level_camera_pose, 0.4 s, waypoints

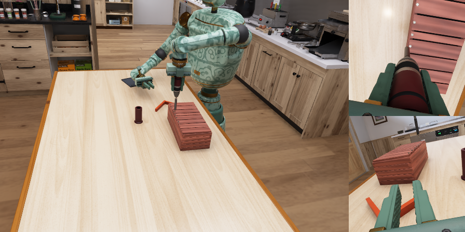R -97 710 1547, 53 0 -85, -85 1 -53, 18. L 53 541 1188, 0 100 1, 99 0 16, 33. Base. Camera 1575, 4 51 86, 100 -7 0
R476678637553500415415501447018 L513635547500600501599500516033 B500500500

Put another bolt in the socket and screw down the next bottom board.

R476678637553501415415500447018 L521637527500600500592500538000
